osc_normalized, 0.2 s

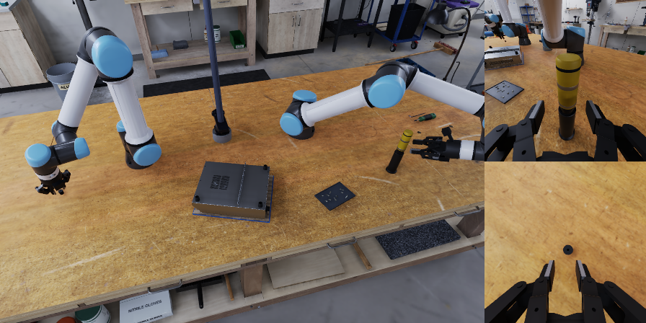R 230 -752 66, -33 -21 -92, -57 82 1, 32. L 489 746 170, -68 -67 -30, -70 71 0, 62. Camera 1235 -184 999, -71 17 -69, 25 97 -2

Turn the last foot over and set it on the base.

[-0.061, -0.032, -0.026, -0.067, 0.089, -0.245, 0.24, 0.000, 0.000, 0.000, 0.000, 0.000, 0.000, -0.45]
